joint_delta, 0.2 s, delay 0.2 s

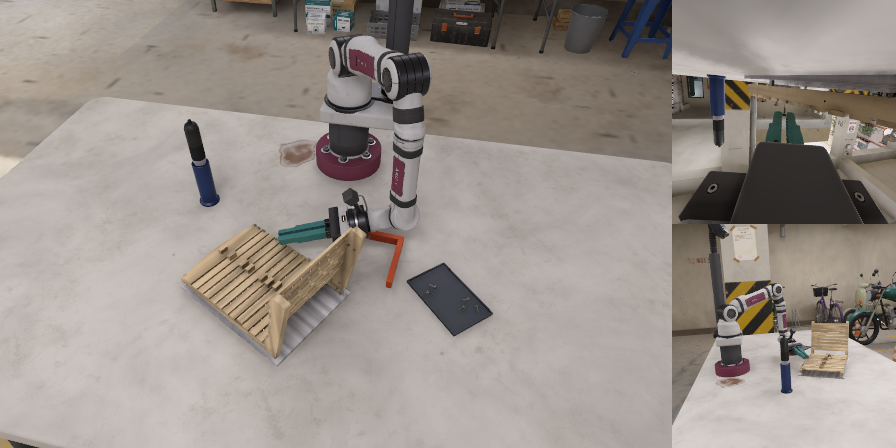R joints -30 67 110 -105 96 -32, 357 -63 60, 28 -94 -18, 96 29 0, 6. Camera 993 191 765, -69 -16 -70, -22 98 -1

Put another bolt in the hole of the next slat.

R499502498503497502499
